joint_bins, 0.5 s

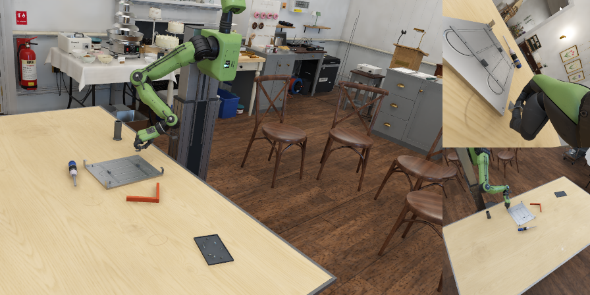R joints -41 47 111 -104 106, 112 -502 802, -43 -18 -89, -1 -98 20, 0, tips 18 38 106, 20 50 107, 7 45 63, -10 43 55. Torso joints 752. Base. Camera 1674 -1415 1657, -67 63 -40, 63 76 15

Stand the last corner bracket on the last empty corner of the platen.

132 122 117 139 123 0 128 128 128 128 128 128 128 128 128 128 128 128 129 128 128 128
